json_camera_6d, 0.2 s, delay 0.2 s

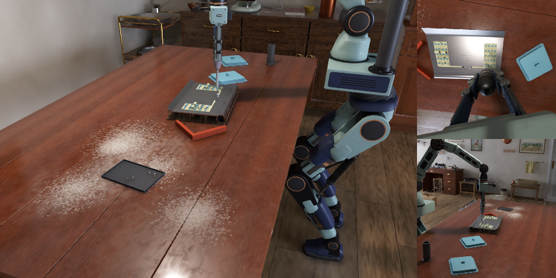R 35 -336 1347, 0 87 49, -6 -49 87, 36. Base. Camera 554, 0 -87 -49
{"arm": {"position": [0.035, -0.336, 1.347], "rotation": [-0.998, 0.028, -0.056, -0.062, -0.491, 0.869], "gripper": 0.036}, "base": [0.000, 0.000, 0.000]}

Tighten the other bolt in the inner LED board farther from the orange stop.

{"arm": {"position": [0.035, -0.331, 1.350], "rotation": [-0.998, 0.026, -0.057, -0.063, -0.493, 0.868], "gripper": 0.000}, "base": [0.000, 0.000, 0.000]}
